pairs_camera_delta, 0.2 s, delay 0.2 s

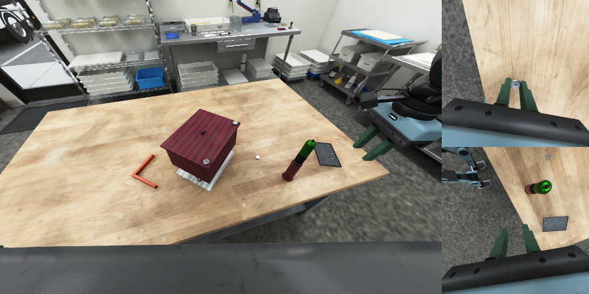R 367 8 375, 0 65 76, -2 -76 65, 30. L -643 319 429, 0 64 77, -2 -77 64, 19. Base. Camera 1354, 0 -64 -77

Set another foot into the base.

R: position x=+0 y=+0 z=+0 rotation rx=-0.1 ry=+0.0 rz=+0.1 | L: position x=+64 y=-67 z=-12 rotation rx=-0.1 ry=+0.2 rz=-0.1 grip=-19 | base forward=+0 left=+0 turn_left=+0.0
